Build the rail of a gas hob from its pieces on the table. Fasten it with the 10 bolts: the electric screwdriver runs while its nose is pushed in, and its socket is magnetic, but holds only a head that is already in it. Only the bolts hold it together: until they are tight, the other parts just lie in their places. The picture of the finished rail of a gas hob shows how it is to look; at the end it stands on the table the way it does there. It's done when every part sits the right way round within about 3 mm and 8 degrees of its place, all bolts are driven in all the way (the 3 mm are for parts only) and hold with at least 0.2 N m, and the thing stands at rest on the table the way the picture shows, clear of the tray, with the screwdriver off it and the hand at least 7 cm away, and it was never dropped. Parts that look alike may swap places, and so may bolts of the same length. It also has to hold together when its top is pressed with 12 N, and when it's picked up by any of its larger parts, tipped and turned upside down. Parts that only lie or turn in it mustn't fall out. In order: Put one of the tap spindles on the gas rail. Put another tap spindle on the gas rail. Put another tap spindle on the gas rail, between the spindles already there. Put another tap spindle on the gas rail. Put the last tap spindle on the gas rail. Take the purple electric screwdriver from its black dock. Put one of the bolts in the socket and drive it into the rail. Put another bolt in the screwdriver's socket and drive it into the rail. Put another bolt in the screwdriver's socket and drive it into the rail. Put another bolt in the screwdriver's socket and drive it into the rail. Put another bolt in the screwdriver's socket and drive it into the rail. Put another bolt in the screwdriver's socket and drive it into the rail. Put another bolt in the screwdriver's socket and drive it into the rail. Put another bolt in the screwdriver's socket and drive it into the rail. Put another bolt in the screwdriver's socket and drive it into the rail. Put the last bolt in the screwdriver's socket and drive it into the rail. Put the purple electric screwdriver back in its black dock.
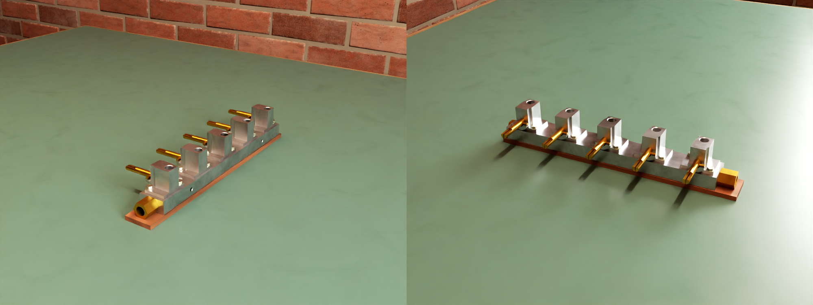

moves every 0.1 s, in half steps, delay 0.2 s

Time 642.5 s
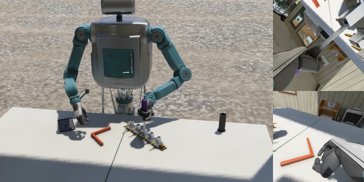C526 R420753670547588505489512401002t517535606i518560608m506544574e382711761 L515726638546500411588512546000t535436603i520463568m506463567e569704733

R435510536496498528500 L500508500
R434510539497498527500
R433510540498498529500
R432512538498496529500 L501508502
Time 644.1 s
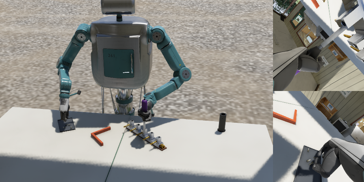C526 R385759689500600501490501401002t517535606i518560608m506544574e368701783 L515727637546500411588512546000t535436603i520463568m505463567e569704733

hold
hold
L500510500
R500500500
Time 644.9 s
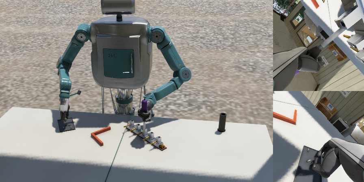C526 R385759688500600501490501401002t517535606i518560608m506544574e368701783 L515727638546500411588512546000t535436603i520463568m505463566e568704733

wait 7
Lm501490491
hold
hold
hold
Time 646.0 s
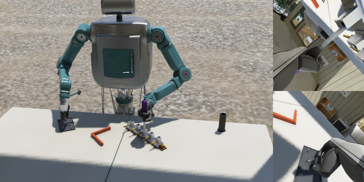C526 R385759688500600501490501401002t517535606i518560608m506544574e368701783 L515727638546500411588512546000t535436603i520463568m506463567e569704733

Li501492490
hold
hold
hold
Lm500490490
hold
hold
hold
hold
hold
hold
hold
hold
hold
hold
hold
hold
Li502492490
hold
hold
hold
hold
hold
hold
hold
hold
hold
Lm501490490
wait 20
Lm500490490
hold
hold
hold
hold
hold
Li501492491
hold
hold
hold
Li501492490
hold
hold
hold
Li502492490
hold
hold
hold
hold
hold
hold
hold
hold
hold
hold
hold
hold
hold
hold
hold
hold
Rt500499500i500501500
R500510500 L500504500
R503524501 L500498500499500498500m501491489
R504534502t500498500i500501500 L500494500502500499500
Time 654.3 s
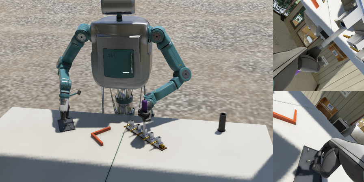C526 R385759688500600501490501401002t517535606i518560608m506544574e368701783 L515727638546500411588512546000t535436603i520463568m505463567e569704733

R501540502 L498490501
R500536500t500499500 L498488501
R500524500 L500484500
R498514501 Lm500490490
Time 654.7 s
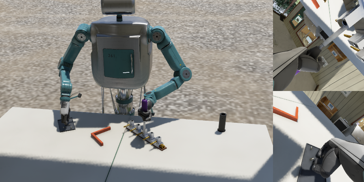C526 R385765689500600501490501401004t517533606i518561608m506544574e370703783 L515726638546501411588511546000t535436603i520463568m506463566e569704733

R498508501 L500496500
R503504498
R509502495 Li501492489
R510500494
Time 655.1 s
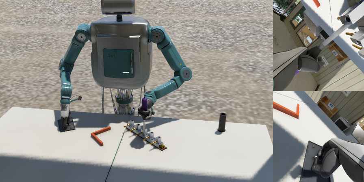C526 R385769689500600501490501401005t517533606i518561608m506544574e372703782 L515724638546500411588511546000t535436603i520463568m506463566e570703733

R512500493
R514500492
R513502490
R510502489
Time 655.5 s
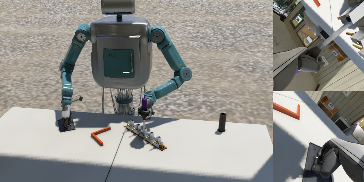C526 R387769687500600501490501401005t517533606i518561608m506544574e373705781 L515724638546500411588512546000t535436603i520463568m506463566e570703733

R507502489
R501500490
R497500495
R493500500
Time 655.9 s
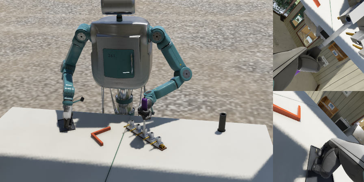C526 R389770685500600501490501401005t517533606i518561608m506544574e375706779 L515724638546500411588512546000t535436603i520463568m506463566e569703733

R490500503
R492502502 Lm500490491
hold
hold
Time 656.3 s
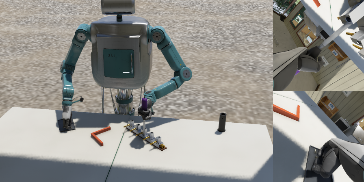C526 R388770685500600501490501401005t517533606i518561608m506544574e374706778 L515724638546500411588512546000t535436603i520463568m506463566e569703733

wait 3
Rt500502500i500498500
R500506500t500502499i500498499m500500499
R500512500t501504498i501496498m500500497
R500510500t501505498i501495498
Rm500500497
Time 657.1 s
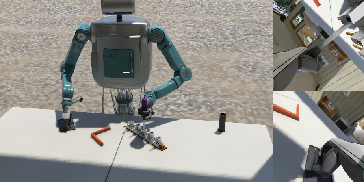C526 R388770685500600501490501401003t517534606i518560608m506544574e374706778 L515724638546500411588512546000t535436603i520463568m505463567e570703733

Rm500500497
Rt500497502i499504503m500500502
Rt499496502m500500502
Rt499498502i499503503m500500504 Lm500490490
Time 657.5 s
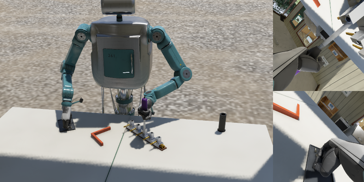C526 R387771684500600500490500401000t518539604i519555605m506544570e375706778 L515724638546500411588512546000t535436603i520463568m505463567e569703733

Rt500500501i500501501
Rt500503499i500498500m500500499
R499504503t500505498i500496499m500500497
hold
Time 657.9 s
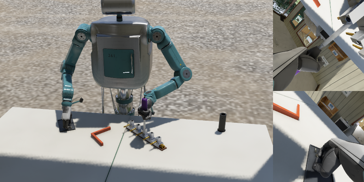C526 R388771684500600500490500401000t518538605i519556606m506544573e375706778 L515724638546500411588512546000t535436603i520463568m505463567e569703733

R499504503m500500497
Rm500500497
Ri500497499m500500497
Rt501503499m500500497
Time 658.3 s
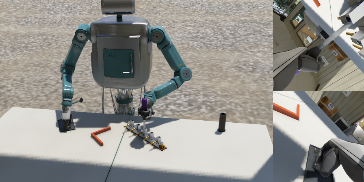C526 R388771685500600500490500401000t518540604i519555606m506544570e375706778 L515724638546500411588512546000t535436603i520463568m505463567e569703733

Rm500500497
Rm500500497
Rt500503499m500500497
Rm500501498 Li502492490
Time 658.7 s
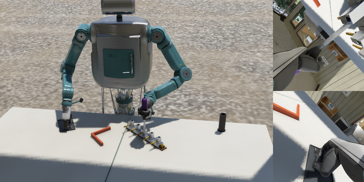C526 R388771684500600500490500401000t518540605i519555606m506544566e375706778 L515724638546500411588512546000t535436603i520463568m505463567e569703733

Rm500501498e516508504 Lm501490490
hold
hold
Ri500496499
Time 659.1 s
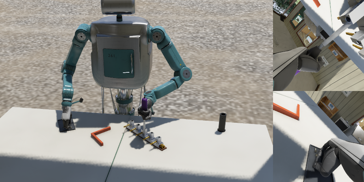C526 R388771684500600500490500401000t518540605i519555606m506545563e376707779 L515724638546500411588512546000t535436603i520463568m506463567e570703733

hold
Ri501496499
R499506503t500504499 Lm500490490
hold
R499504503 L500494500i501492489
R500500504 L500486500
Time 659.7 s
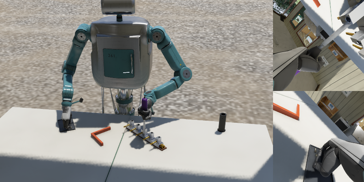C526 R387771684500600500490500401000t518540605i519554606m506545562e376707779 L515724638546500411588512546000t535436603i520463568m506463567e570703733

R499494503i500496498 L498476501502500503500
R500484500i500495498 L491466501503500510500
R507472496499500498500 L476474503507500519500
R518462492499500494500t500504498 L456494505512498532500m500490490
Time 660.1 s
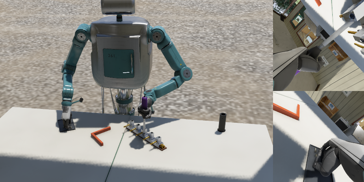C526 R388770685500600501490501401000t518540605i519554607m506545562e376707779 L515722638546501411588512546000t535436603i520463568m506463567e570703733

R535464484501500486500i501495497 L443512506514498543500
R554472473502502476500 L436524505514498547500
R568480465502502468500 L434532506515496549500e439528503
R578484459503502466500 L434532506516496551500
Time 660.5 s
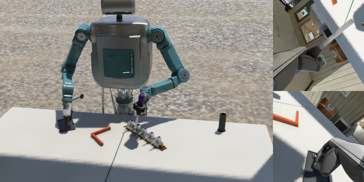C526 R392763683505600501490501401000t518540606i519554607m506545562e376707778 L506720638545517412583528548000t535436603i520463568m505463567e564707734

R583484456504504463500 L431532506515496554500
R585482455505504462500 L430532507515494554500
R583486456507502464500 L432532507514494552500
R580490458508502465500 L437530507513494550500
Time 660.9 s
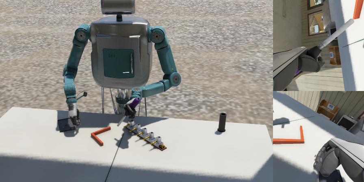C526 R409759674529596503488506401000t518540606i519554607m506545562e381710769 L492728640537541417566551555000t535436603i520463568m505463567e550712735

R576490460509502467500 L453524507511496538500
R575486463508502470500 L474514506506498522500
R566484470506502478500 L487508505504498511500
R549484481505502488500 L493504504
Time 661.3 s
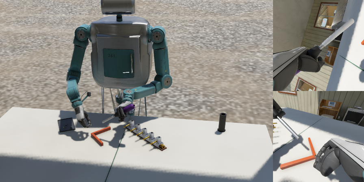C526 R427756665553584507490515402000t518540606i519554607m506545562e389713758 L478735641523559423543565562000t535436603i520463568m505463567e538715737

R532488491501500495500 L498502504502500503500
R519494496501500497500
R511496498
R506496499499500498500e494498497 L500498500
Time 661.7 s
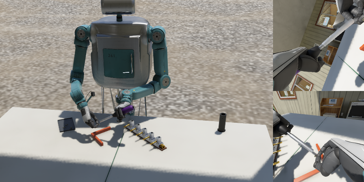C526 R439753661562578510491520402000t518540606i519554607m506545562e395713752 L476737642520562424539566564000t535436603i520463568m505463567e536715737

R503496498499500498500
hold
hold
hold
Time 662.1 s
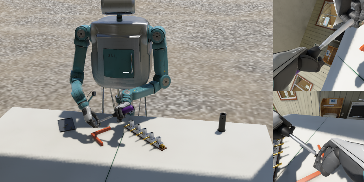C526 R440752660563577510491520402000t518540606i519554607m506545562e394713751 L476737642520562424539566564000t535436603i520463568m505463567e536715737

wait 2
Rt501505498i502493496m500500501
Rt502510494i503489492
Rt502514492i503486490
Li501492489
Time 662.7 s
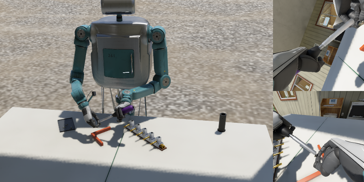C526 R440752660563577510491520402000t518540606i519554607m506545563e394713751 L476737642520562424539566564000t535436603i520463568m505463567e536715737

Rt502515492
Ri503485489
hold
Rt502514491m500500499
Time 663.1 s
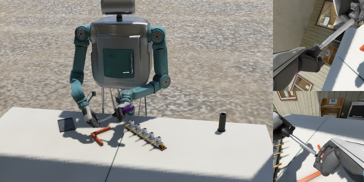C526 R440752660563577510491520402000t518541606i519554608m506545563e394713751 L476737642520562424539566564000t535436603i520463568m505463567e536715737

hold
hold
hold
hold
hold
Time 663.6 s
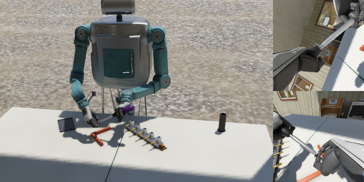C526 R440752660563577510491520402000t518541606i520554608m506545562e394713751 L476737642520562424539566564000t535436603i520463568m505463567e536715737

Ri503485488
hold
hold
hold
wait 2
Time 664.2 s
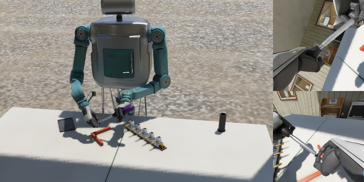C526 R440752660563577510491520402000t518541606i519554608m506545562e394713751 L476737642520562424539566564000t535436603i520463568m505463567e536715737

hold
hold
hold
hold
hold
Rt502514492
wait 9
Li502492489
hold
hold
hold
hold
hold
Rt502513492
hold
hold
hold
hold
hold
hold
hold
Ri504484487
Li501492489
R495492503
R490480506
R490480506
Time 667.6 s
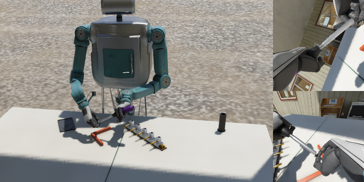C526 R440752660563577510491520402000t518541606i519554608m506545562e394713751 L476737642520562424539566564000t535436603i520463568m505463567e536715737

R495488503
R498492501
R500494500
R502496499
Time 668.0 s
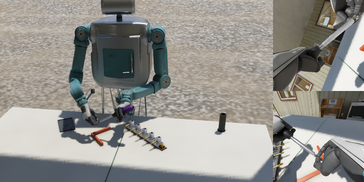C526 R439748661563577510491520402000t518541606i519554608m506545562e393713752 L476737642520562424539566564000t535436603i520463568m505463567e536715737

R506496499
R511494498
R511494498
R512492497
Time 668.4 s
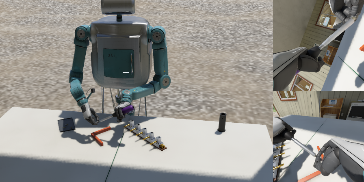C526 R439747661563577510491520402000t518541606i519554608m506545562e393713752 L476737642520562424539566564000t535436603i520463568m505463567e536715737

R517490497t502513493
R516490495
R514492496
hold
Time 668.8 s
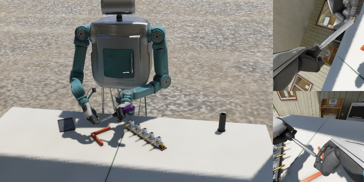C526 R441746661563577510491520402000t517541606i519554608m506545562e394713751 L477737642519562424539567564000t535436603i520463568m505463567e537715737

hold
R503498501
R497502502
R496504500
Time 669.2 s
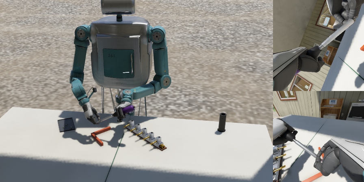C526 R442746660563577510491520402000t517541606i519554608m506545562e395713750 L477737642519562424539566564000t535436603i520463568m505463567e537715737

hold
R500500500
hold
hold
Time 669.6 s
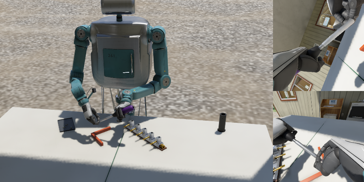C526 R441747660563577510491520402000t517541606i519554608m506545562e394713751 L476737642520562424539566564000t535436603i520463568m505463567e536715737

hold
hold
hold
Li502492490
hold
hold
hold
Ri504484486
Li501492490
hold
hold
hold
hold
hold
hold
hold
hold
Rt503512494
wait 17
Lm501490490
hold
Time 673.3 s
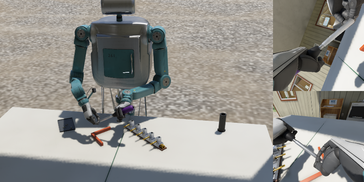C526 R441747661563577510491520402000t517541606i519554608m506545562e394713751 L476737642519562424539566564000t535436603i520463568m506463567e536715737

hold
hold
Ri504484485
hold
hold
hold
hold
hold
hold
Li502492489
Lm500490490
hold
hold
Li501492489
hold
Rt503512495
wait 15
Lm500490490
hold
hold
hold
hold
hold
hold
hold
hold
hold
Rt503511495
Ri504483484
hold
hold
hold
hold
hold
hold
hold
hold
hold
hold
hold
hold
hold
Rt503511496
hold
hold
hold
hold
hold
hold
hold
hold
hold
hold
hold
hold
